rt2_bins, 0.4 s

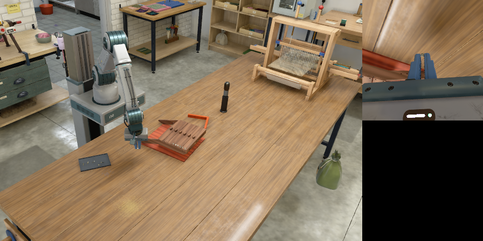R 467 -157 841, -15 20 -97, -76 -65 -2, 6. Base. Camera 1400 -1061 1863, -50 67 -55, 79 62 4

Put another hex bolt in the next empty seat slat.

0 161 173 140 91 94 163 255 128 128 128
